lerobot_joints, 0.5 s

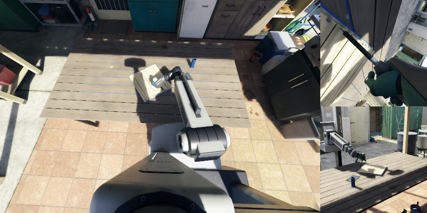R joints -8 70 32 62 -82 154, 524 260 131, 46 82 -33, -86 34 -38, 0, tips 35 65 102, 18 32 74, 5 29 74, -8 26 68, -20 28 68. Torso joints 690. Base. Camera 9 173 884, 36 1 -93, 3 -100 0
{"j1.pos": -7.7, "j2.pos": 69.6, "j3.pos": 31.7, "j4.pos": 61.7, "j5.pos": -82.1, "j6.pos": 154.2, "grip.pos": 0, "thumb_x.pos": 35.3, "thumb_y.pos": 65.2, "thumb_z.pos": 102.0, "index_x.pos": 18.3, "index_y.pos": 31.9, "index_z.pos": 74.4, "middle_x.pos": 5.1, "middle_y.pos": 29.1, "middle_z.pos": 73.9, "ring_x.pos": -8.3, "ring_y.pos": 26.1, "ring_z.pos": 68.3, "little_x.pos": -19.6, "little_y.pos": 27.5, "little_z.pos": 67.8, "t1.pos": 690.2, "forward.pos": 0.0, "left.pos": 0.0, "turn_left.pos": 0.0}

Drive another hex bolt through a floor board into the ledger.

{"j1.pos": -7.6, "j2.pos": 69.8, "j3.pos": 30.4, "j4.pos": 61.8, "j5.pos": -82.3, "j6.pos": 154.2, "grip.pos": 0, "thumb_x.pos": 34.0, "thumb_y.pos": 67.8, "thumb_z.pos": 100.0, "index_x.pos": 19.6, "index_y.pos": 31.8, "index_z.pos": 74.0, "middle_x.pos": 5.2, "middle_y.pos": 29.1, "middle_z.pos": 73.8, "ring_x.pos": -8.4, "ring_y.pos": 27.2, "ring_z.pos": 56.4, "little_x.pos": -18.5, "little_y.pos": 28.6, "little_z.pos": 49.0, "t1.pos": 690.3, "forward.pos": 0.1, "left.pos": 0.1, "turn_left.pos": 0.0}
